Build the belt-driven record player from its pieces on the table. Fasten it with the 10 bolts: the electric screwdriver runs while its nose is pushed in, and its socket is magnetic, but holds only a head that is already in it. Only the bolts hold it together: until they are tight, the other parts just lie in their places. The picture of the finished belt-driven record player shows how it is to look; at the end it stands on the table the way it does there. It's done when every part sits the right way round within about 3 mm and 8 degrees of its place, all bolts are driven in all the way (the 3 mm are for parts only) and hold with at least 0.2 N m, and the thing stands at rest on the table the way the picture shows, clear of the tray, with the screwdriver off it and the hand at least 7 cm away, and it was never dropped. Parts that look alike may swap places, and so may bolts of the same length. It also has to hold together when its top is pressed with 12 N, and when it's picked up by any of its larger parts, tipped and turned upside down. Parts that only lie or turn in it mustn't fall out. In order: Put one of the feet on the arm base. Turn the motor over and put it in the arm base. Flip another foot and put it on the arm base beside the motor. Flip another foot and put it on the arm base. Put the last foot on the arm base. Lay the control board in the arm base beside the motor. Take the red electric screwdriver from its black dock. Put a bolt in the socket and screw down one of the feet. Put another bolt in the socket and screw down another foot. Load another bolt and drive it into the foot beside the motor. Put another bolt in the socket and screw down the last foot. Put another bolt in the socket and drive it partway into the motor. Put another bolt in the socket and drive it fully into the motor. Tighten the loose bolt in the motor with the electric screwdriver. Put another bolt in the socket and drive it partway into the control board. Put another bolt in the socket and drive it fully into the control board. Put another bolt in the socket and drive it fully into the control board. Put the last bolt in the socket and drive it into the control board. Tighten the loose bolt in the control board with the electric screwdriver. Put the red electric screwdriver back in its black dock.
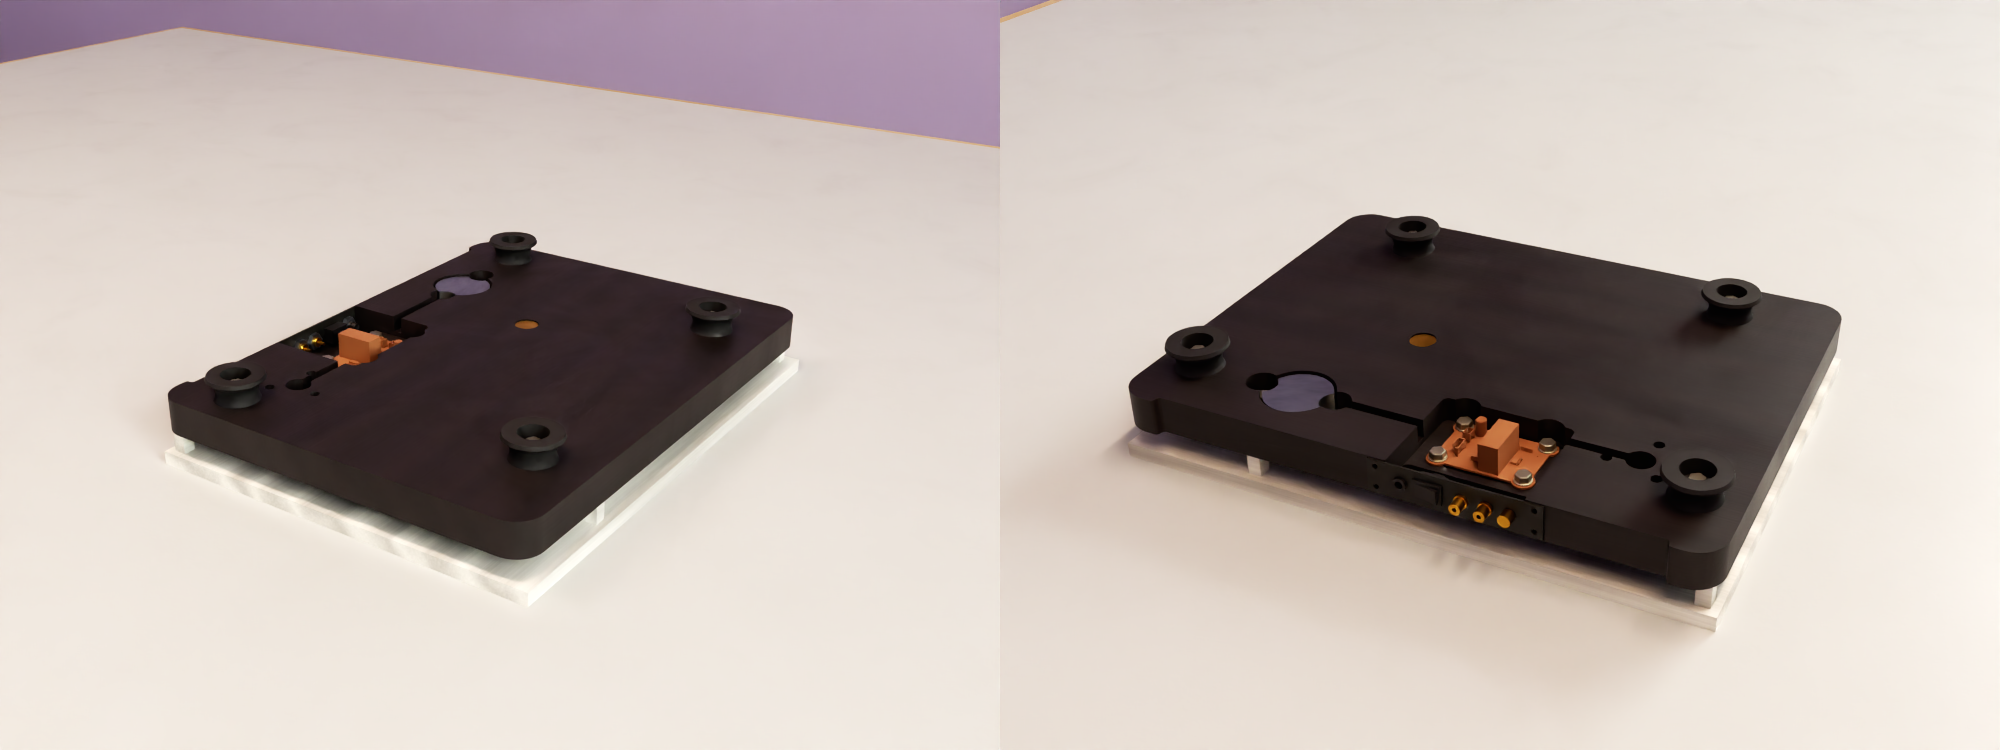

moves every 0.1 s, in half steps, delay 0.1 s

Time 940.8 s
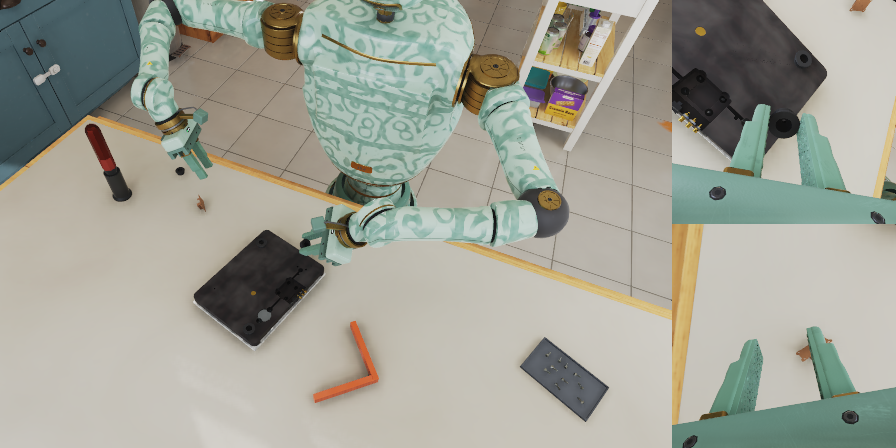C551 R425708461533593486498485401038e404643541 L492703399440576526520483597024e596652386

R412528571517484547500 L507520497454550473500
R426538561516486539500 L507518497458552472500
R443544550511490528500 L507516497463554472500
R465538532506496515500 L509518496466556471500
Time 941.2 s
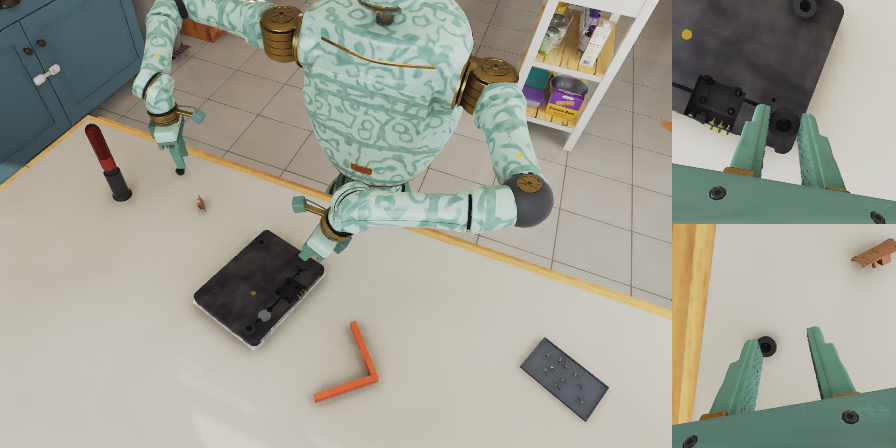C551 R406717476503600499512499401038e407642546 L494708398468594514559508580024e583642385

R486526514502498506500 L511516495471556471500
R496516506 L509516496474554469500
L508516499479552470500
R501502502 L506514500486538478500
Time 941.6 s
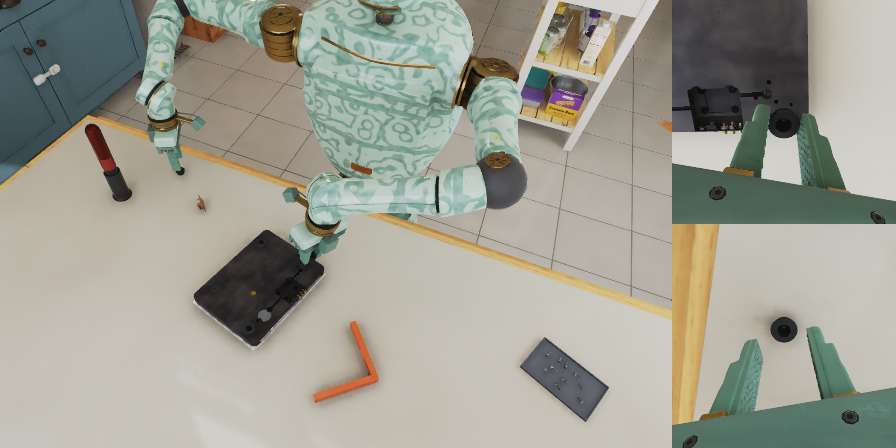C551 R404721478500600500513500401038e407642546 L496712397490599504585506552024e568634388

L506512500494524485500
L504508498
L502504499
L501500502498500501500
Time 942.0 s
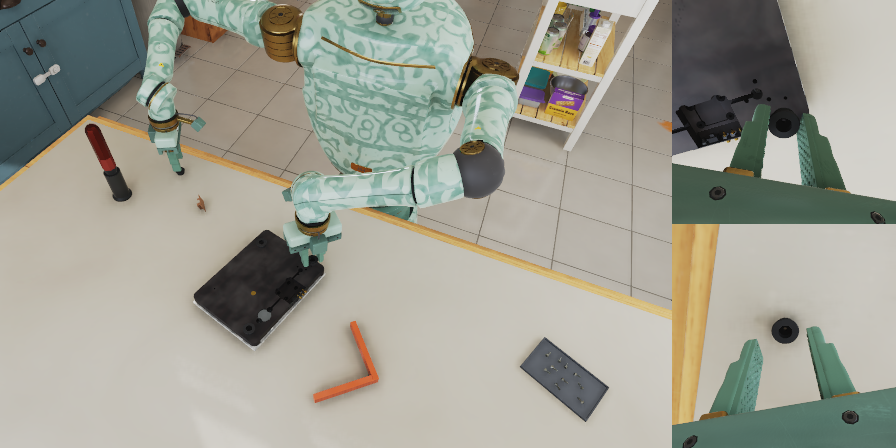C551 R404721478500600500513500401038e407642546 L497714397500600501592500538024e564633389

hold
hold
L500500500
hold
hold
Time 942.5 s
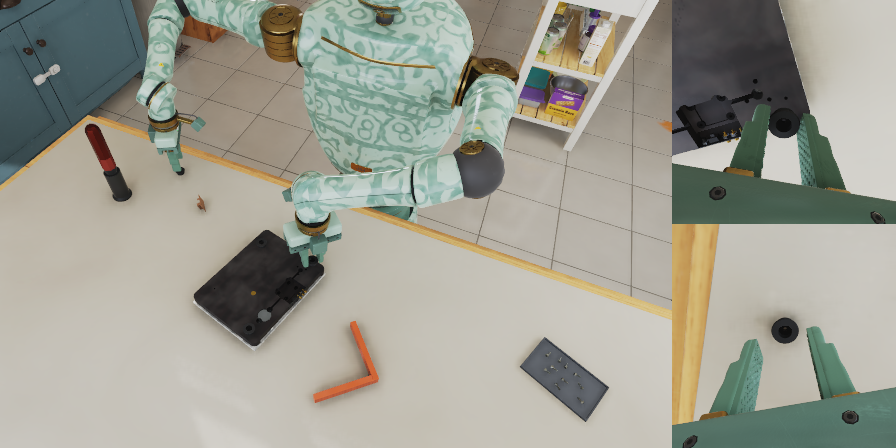C551 R404721478500600500513500401038e407642546 L497714397500600500593500538024e564633389

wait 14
L501500502
L500504504
L498510510
L496518510
L497524508
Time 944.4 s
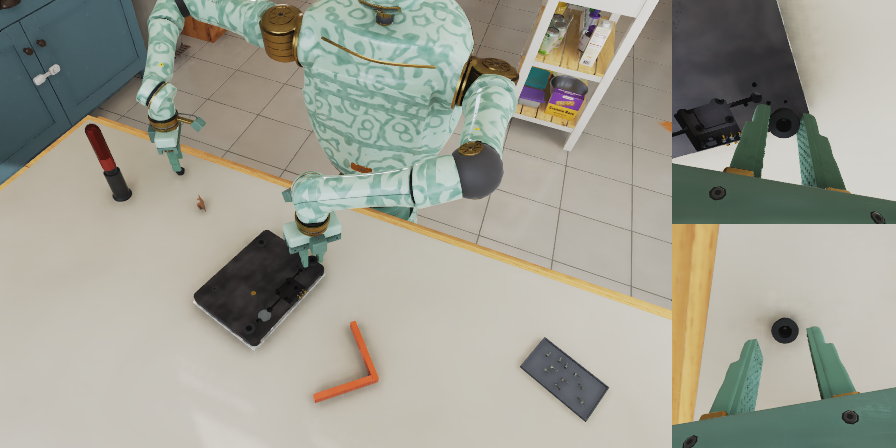C551 R404721478500600500513500401038e407642546 L496716398500600500593500538024e563634390

L500520504
L501514502
hold
L500504500
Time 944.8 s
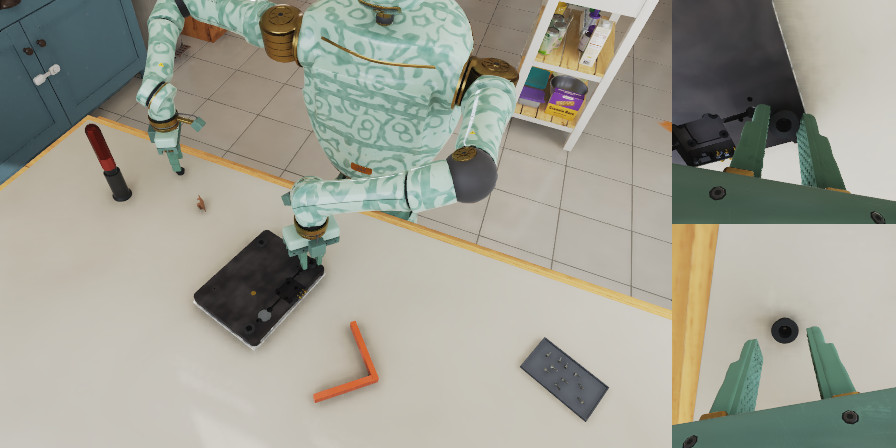C551 R404721478500600500513500401038e407642546 L496720399500600500593500538024e562637390

hold
hold
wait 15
L501498502500500500510
hold
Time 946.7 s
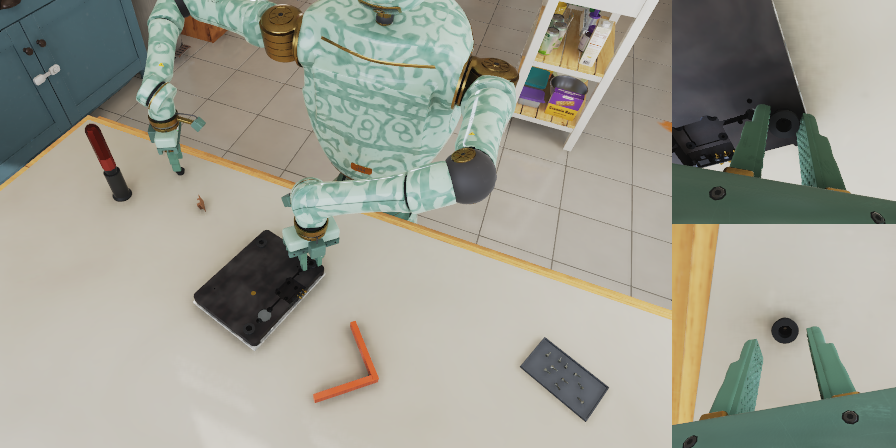C551 R404721478500600500513500401038e407642546 L496721399500600500593500538026e562637390

hold
L500500500
hold
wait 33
R500504500
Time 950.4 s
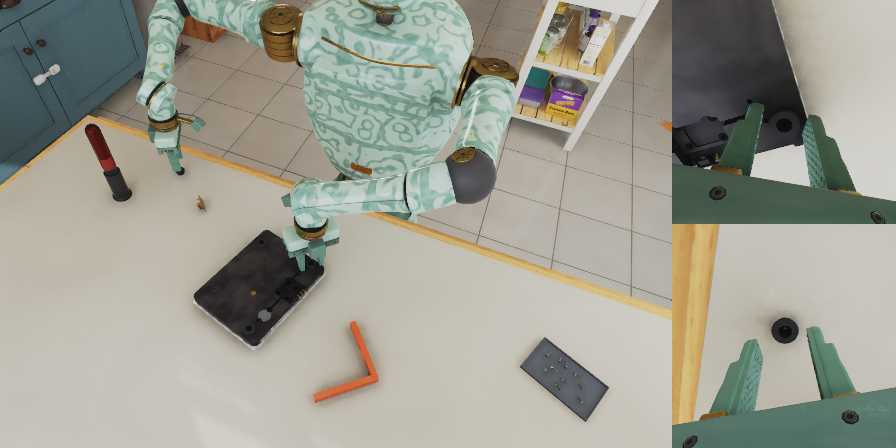C551 R404721478500600500513500401038e407642546 L496721399500600500593500538034e562637390

R500514500
R502524499
R503530501
R501528502
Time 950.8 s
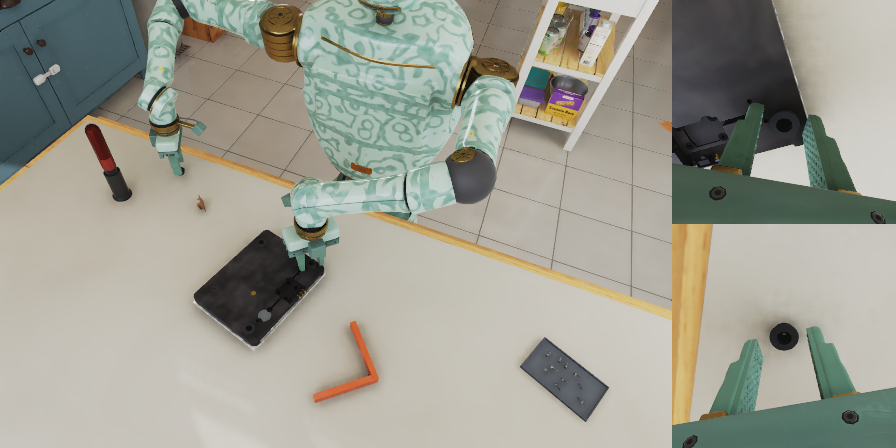C551 R404727478500600500513500401038e406643545 L496721399500600500593500538034e562637390

R500518500
R500508500
hold
hold
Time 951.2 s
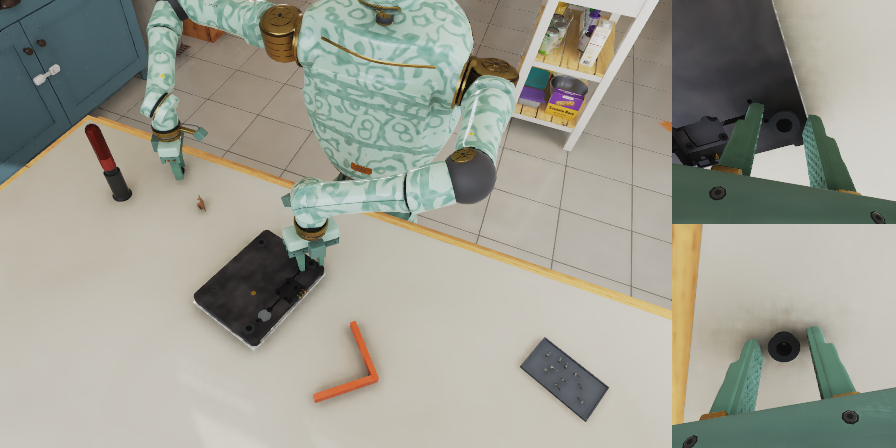C551 R404728478500600500513500401038e406643543 L496721399500600500593500538034e562637390

R501498502500500500497
hold
R500498500500500500497
R500498500500500500497
R503500501500500500497
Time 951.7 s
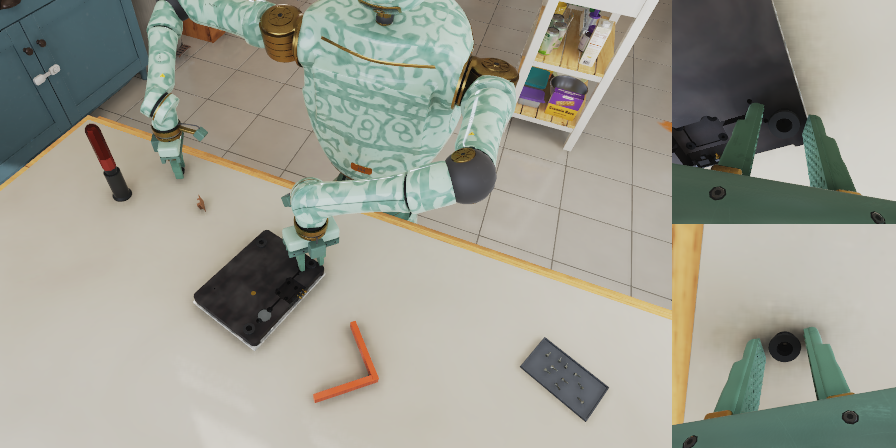C551 R404728478500600500513500401032e406643544 L496721399500600500593500538034e562637390

R503500501500500500497
R500498500500500500497
R500498500500500500497
R500500500500500500497
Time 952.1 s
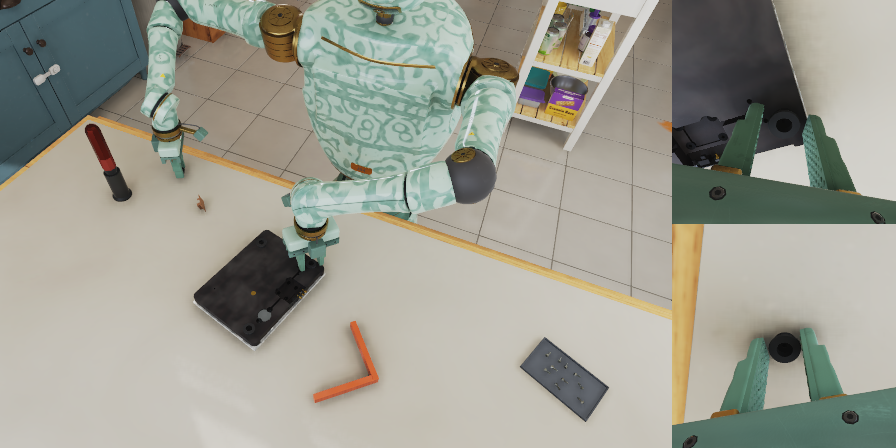C551 R404728477500600500513500401026e406643544 L496721399500600500593500538034e562637390

R501500502500500500497
R501500502500500500497
R501500502500500500497
R501500502500500500497
hold
hold
hold
hold
R500500500500500500497
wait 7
R500498500 L500496500
R500486500 L504486500
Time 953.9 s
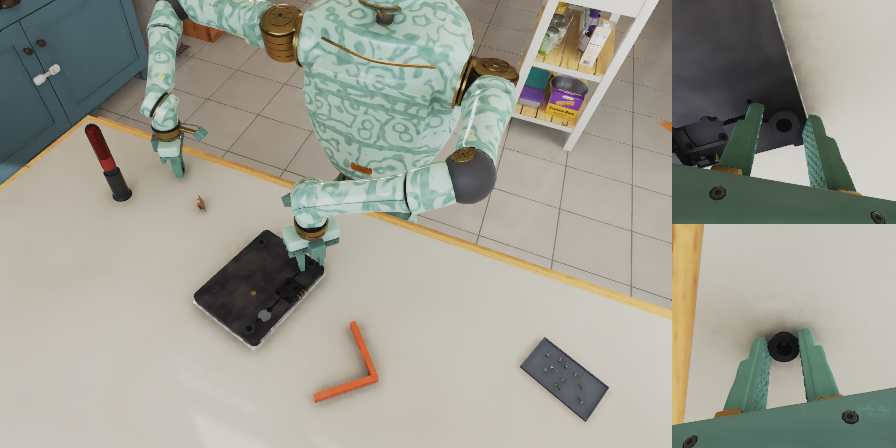C551 R404728478501600500513500401024e406643544 L496721399500600500593500538034e562637390

R500468500 L512472502500498500500
R505446491 L533458497500490500500
R512432476500496500500 L556452490500482500500
R521438452500494500500 L582458483500474500500
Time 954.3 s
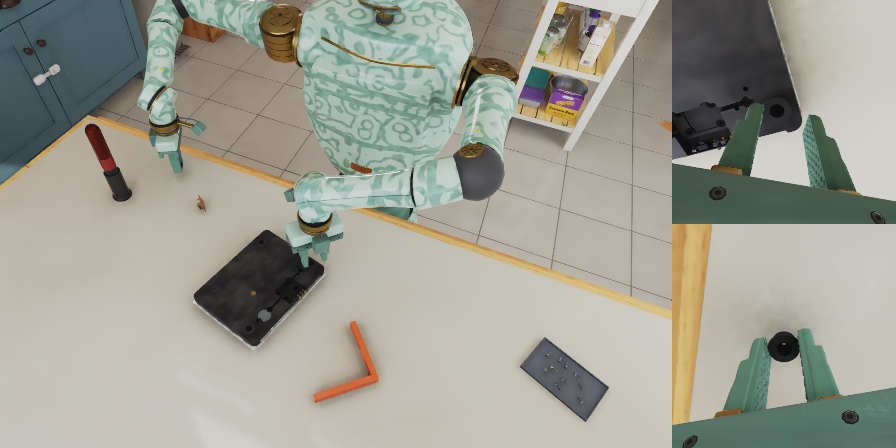C551 R405720476500600500514500401024e406642545 L501714398500600500590500543034e570631388

R529454429500494500500 L598468481502468499500
R536470414500492500500 L605472481502464499500
R540484408500492500500 L605470481501462497500
R541492405500492500500 L605470481501462497500
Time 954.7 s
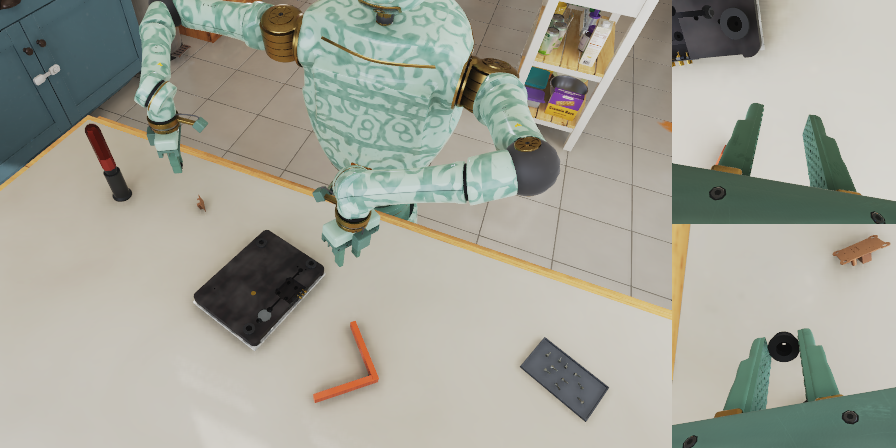C551 R412711458500600500520500402024e400646529 L524706394499600500575501566034e592626387

R541494405500492500500 L606472480499464498500
R540494403500492500500e492510393 L606474480499464498500
R538496404500492500500 L605474481502464499500
R538496404498492501500 L605474482502464499500
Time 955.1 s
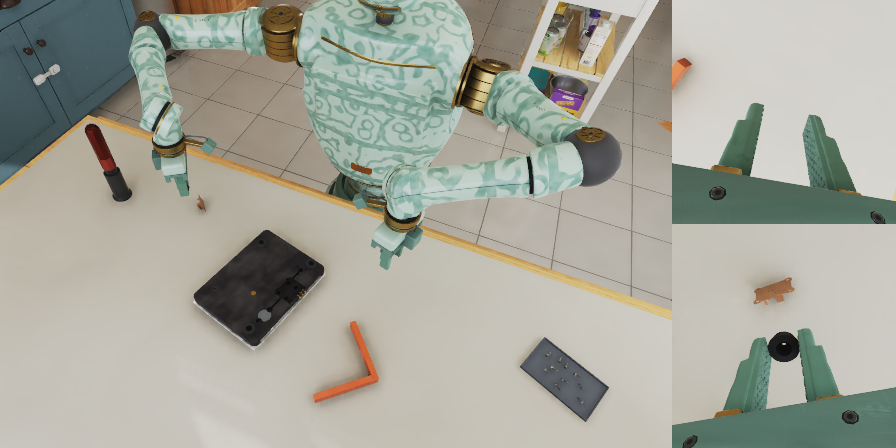C551 R420710439500600501525501403024e398648505 L544700390499600500558501582034e616624393

R541498405498492501500 L603472483501462497500
R540498408498492501500 L603470481501462497500
R535502407498492501500 L604470479499464498500
R535502406498492501500 L605472481499464498500
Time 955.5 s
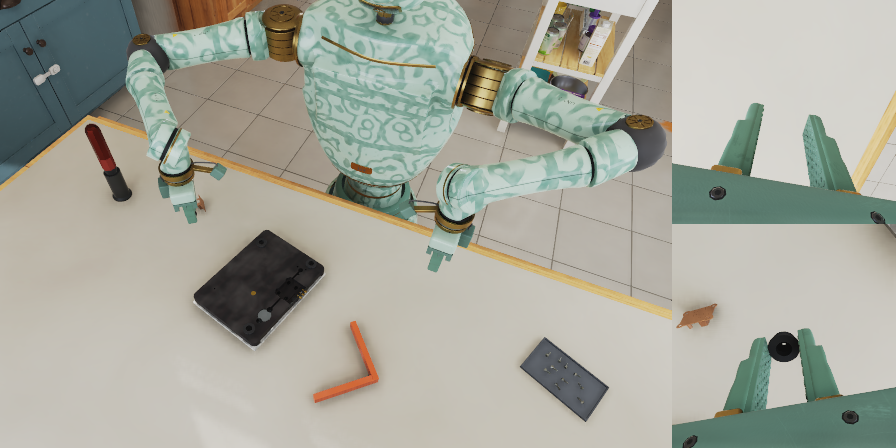C551 R429710416500600501531501405024e403650483 L569693385499600500530501595034e638627405

R535502406498492501500 L605474482501464497500
R536502403498492501500 L601474482501472497500
R537504402498492501500 L593476483501480497500
R536510409498494501500 L568484487501488497500
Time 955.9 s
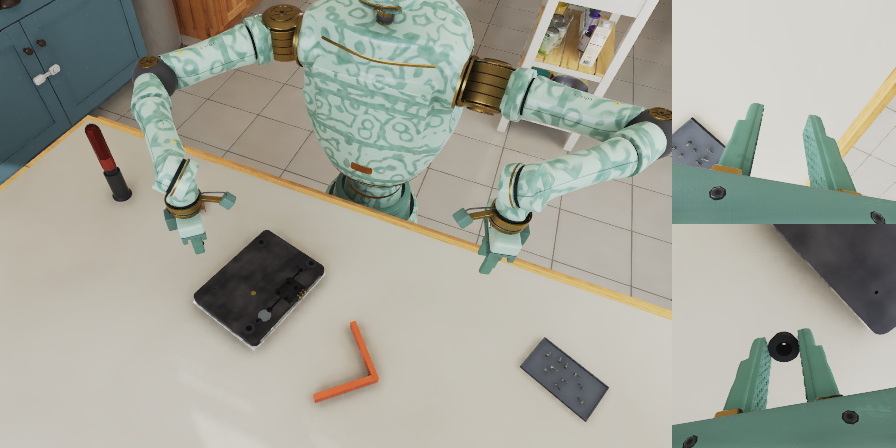C551 R436710397500600501536501407024e414650463 L588688381499600500511500599034e652635419

R530514421 L540490492
R518516445497498499500 L520494496
R509514470 L510496498
R504508488
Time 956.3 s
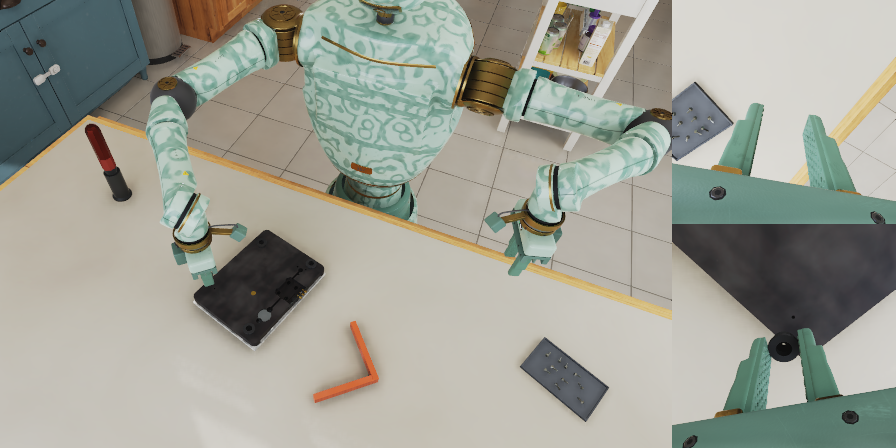C551 R442713383501600501538501408024e424652452 L596687380499600500508500600034e654637422

R500504496
hold
R498500501498500501500
hold
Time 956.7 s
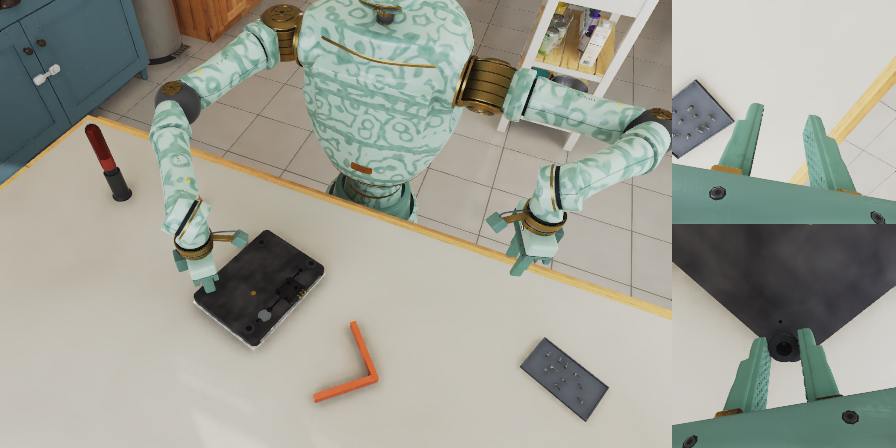C551 R442714381500600500538500408024e425652452 L596686379500600500507500600034e654637422

hold
hold
hold
R500498500
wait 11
R503502503
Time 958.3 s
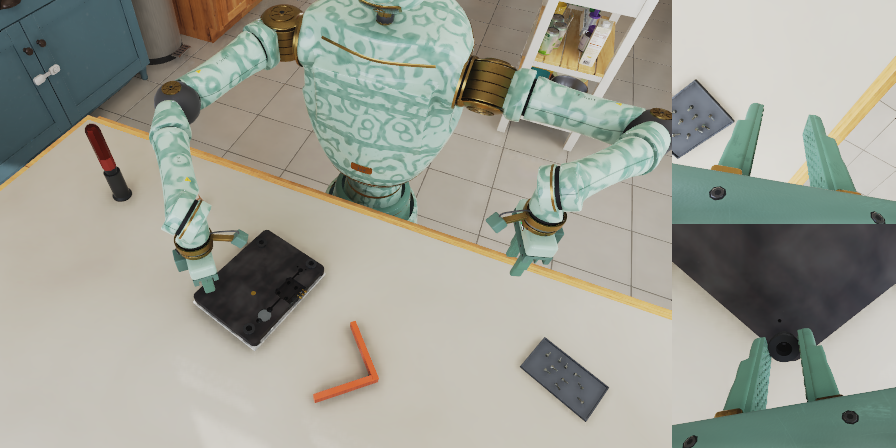C551 R442714381500600500538500408024e425652452 L596686379500600500507500600034e654637422

R506506504
R507514506
R509522507
R507522506
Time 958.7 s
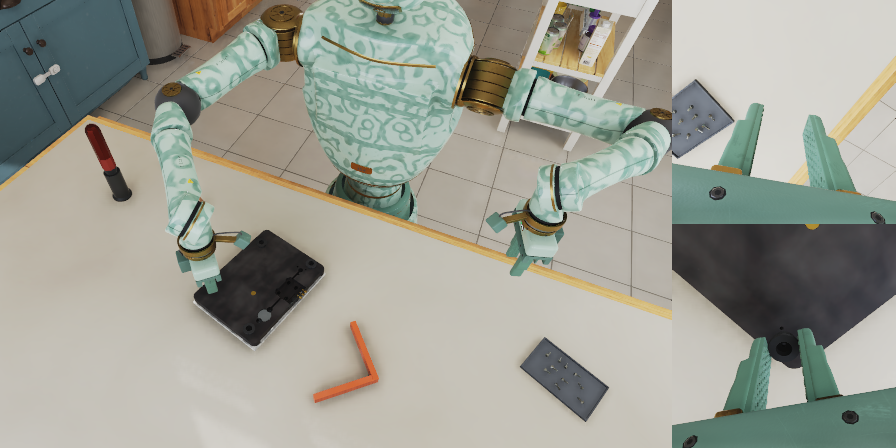C551 R444717382500600500538500408024e425654452 L596686380500600500507500600034e654637422

R504518505
R502512504
R501506502
R500502500
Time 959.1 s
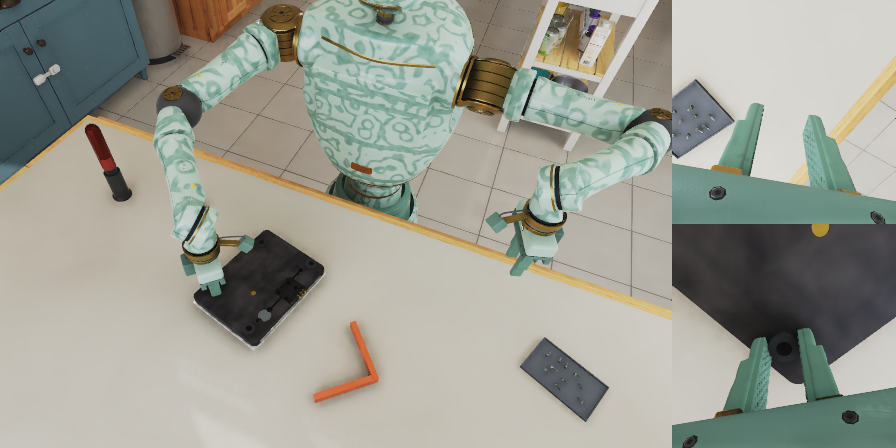C551 R444720383500600500538500408024e425656452 L596686380500600500507500600034e654637422

hold
hold
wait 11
R500500500500500500510
hold
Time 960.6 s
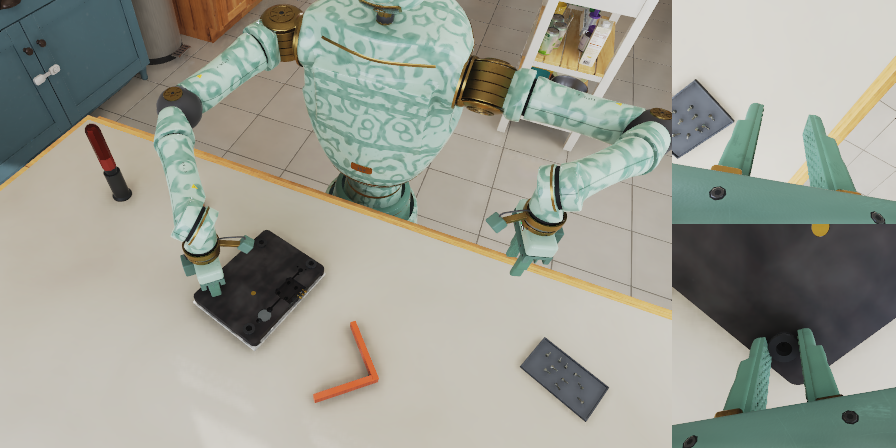C551 R444721383500600500538500408034e425656452 L596686380500600500507500600034e654637422

hold
hold
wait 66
R500490504
R499480507
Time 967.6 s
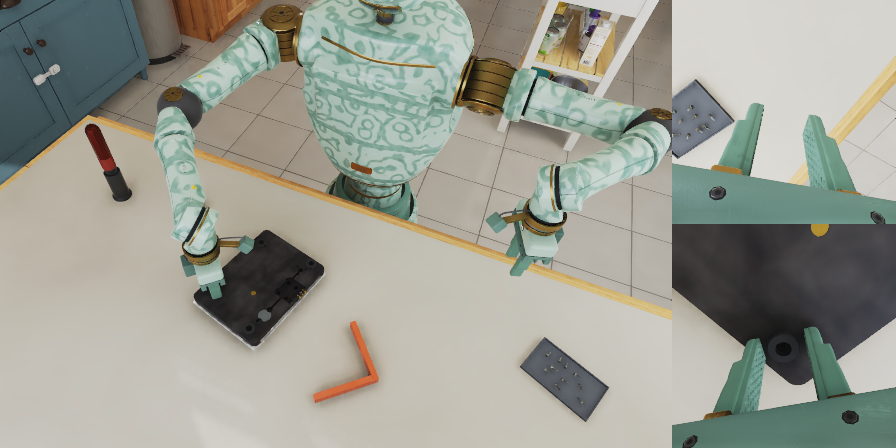C551 R444720383500600500538500408034e425655452 L596687379500600500507500600034e654637422

R496468521
R491458541501502497500
R482460561502502495500
R475474582504502494520
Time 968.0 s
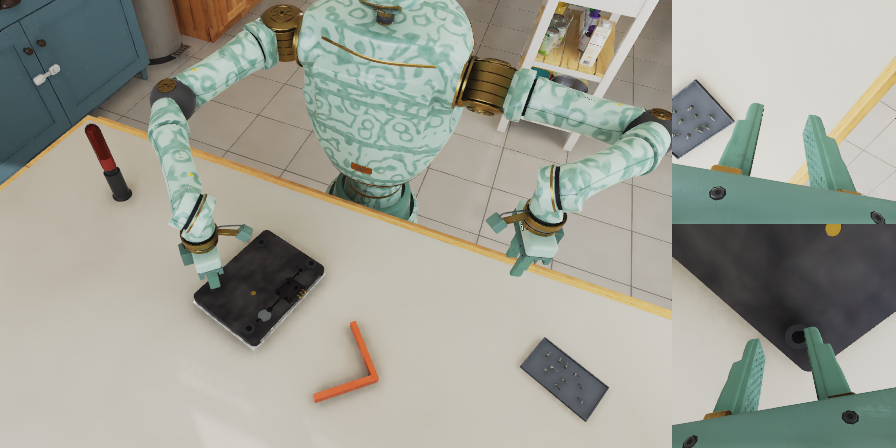C551 R443713389501600500538499407034e417651459 L596687379500600500507500600034e654637422

R474486593504502494500
R473494596503502492500
R471500597503502492500
R473502596506500493500
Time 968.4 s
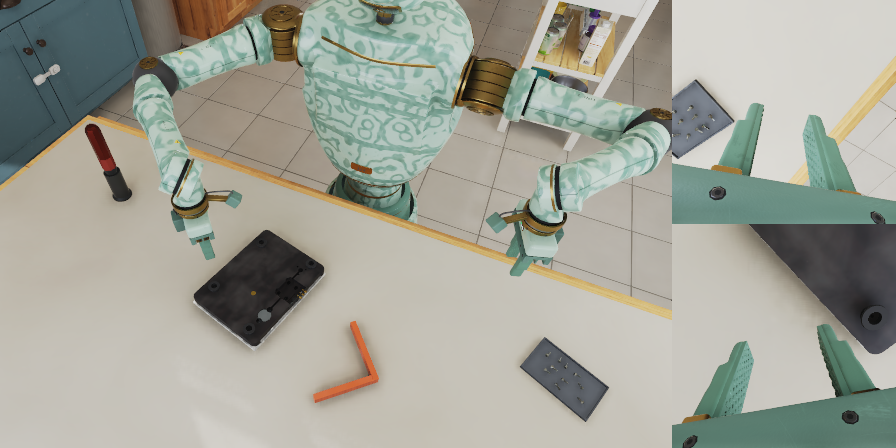C551 R437711408506600501536499407054e406651477 L596687380500600500507500600034e654637422

R474500595506500493500
R474498593503502492500
R474500593503502492500
R474508593504502494500
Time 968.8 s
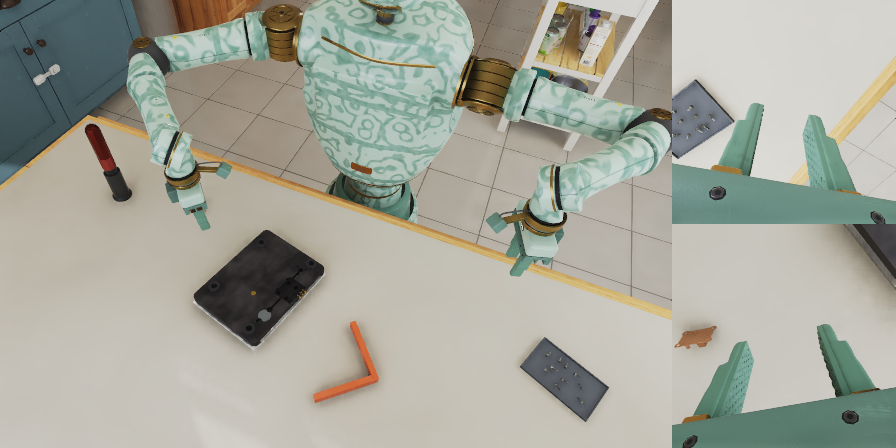C551 R430711431511599503535499406054e399650497 L596686380500600500507500600034e654637422

R476518583504502494500
R480530571
R486532551503500497500
R492526527
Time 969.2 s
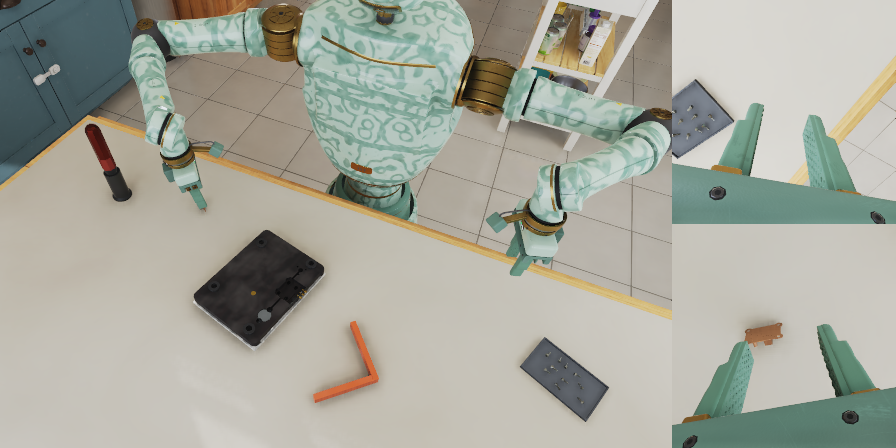C551 R426716446515599505535499406054e398650512 L596686380500600500507500600034e654637422

R496516510
R498508505
R499502503
hold
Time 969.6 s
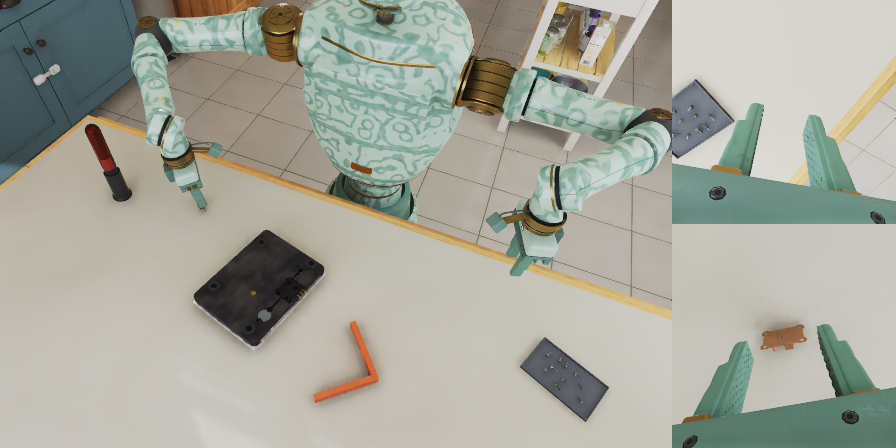C551 R425719447515599505535500406054e398650513 L596686380500600500507500600034e654637422

hold
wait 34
R498504501
R499512503
R502524504500502500500
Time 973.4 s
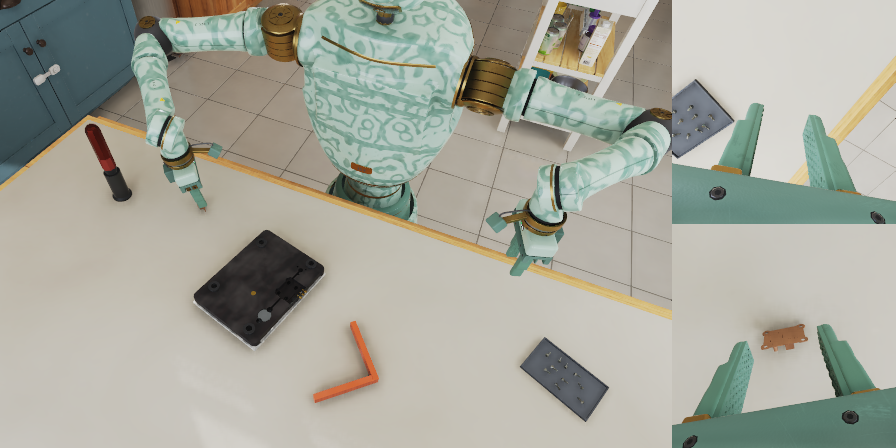C551 R425721448515599505534500406054e398651513 L596686380500600500507500600034e654637422

R504536505
R504538505
R503530503
R503520501
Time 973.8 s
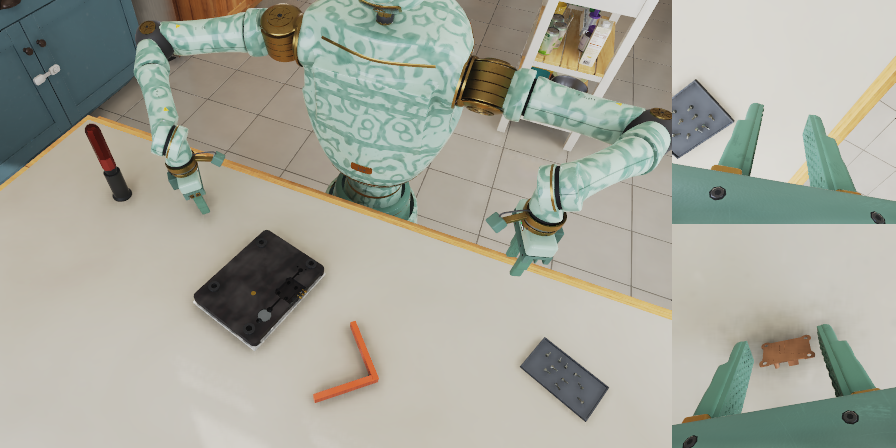C551 R426728448515599505534500406054e399653512 L596686380500600500507500600034e654637422

R503510501
hold
hold
R500502500500502500496
hold
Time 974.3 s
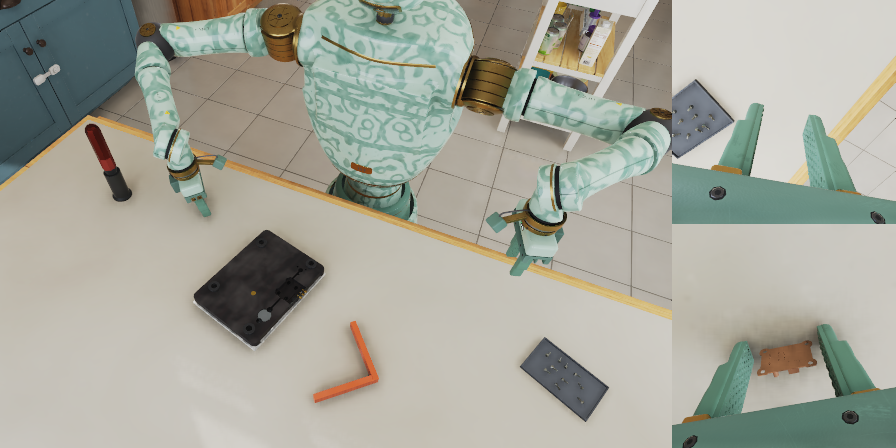C551 R426729448515599505533500406051e399654512 L596686380500600500507500600034e654637422

R500502500500500500496
hold
R501502502500500500496
hold
